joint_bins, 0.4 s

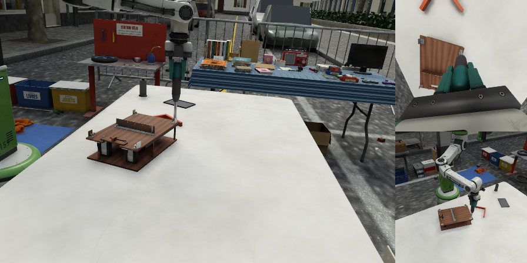R joints 59 81 -95 79 -99 83 -82, 843 -156 1015, 0 -1 -100, 98 21 0, 32. Torso joints 548. Base. Camera 1051 -1332 1266, -9 93 -36, 99 13 7

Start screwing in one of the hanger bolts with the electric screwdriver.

128 130 129 129 129 129 128 0 128 128 128 128
